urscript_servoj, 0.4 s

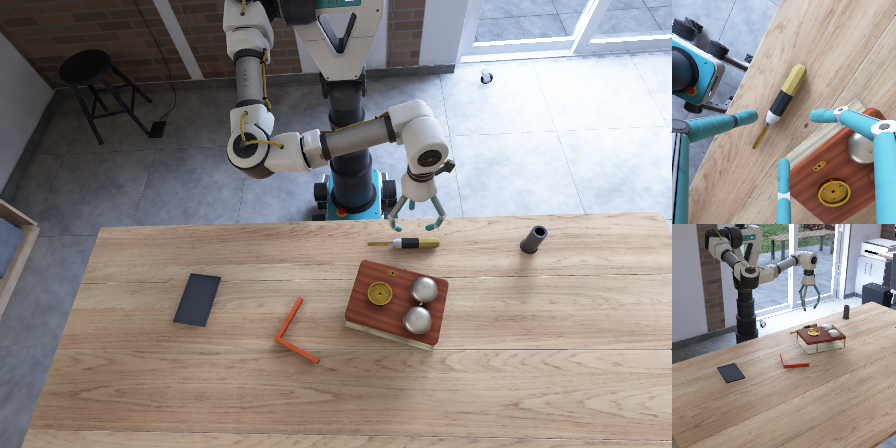R joints 70 2 -83 103 70 -101 98, 438 178 917, 1 0 -100, 100 1 1, 69, tips 0 -41 199, 35 20 199, -36 20 199. Torso joints 398. Base. Camera 951 65 1808, -49 -9 -86, -2 100 -9
servoj([1.2227, 0.0366, -1.4444, 1.8060, 1.2258, -1.7576, 1.7065])
rq_move(154)
set_thumb([0.000, -0.041, 0.199])
set_index([0.035, 0.020, 0.199])
set_middle([-0.036, 0.020, 0.199])
set_torso([0.398])
set_base([0.000, 0.000, 0.0000])

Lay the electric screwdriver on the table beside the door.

servoj([1.2291, 0.0364, -1.4400, 1.8056, 1.2375, -1.7607, 1.7062])
rq_move(153)
set_index([0.036, 0.020, 0.199])
set_base([0.000, 0.000, 0.0001])
